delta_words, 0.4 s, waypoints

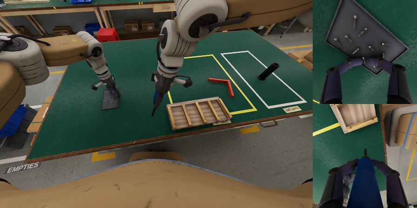R 3 349 240, -19 98 -3, -17 -6 -98, 25, tips 0 -20 146, 0 22 146. L -249 514 395, 7 100 -6, -75 9 65, 8, tips 0 13 128, 0 -12 130. Base. Head 0 57. Camera 515, 0 84 54, 100 0 0

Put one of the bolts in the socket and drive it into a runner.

R up 1 close 14t500527488i500460477 L right 1 down 4 near 1 tipaway 0 close 8t500497499i500506497
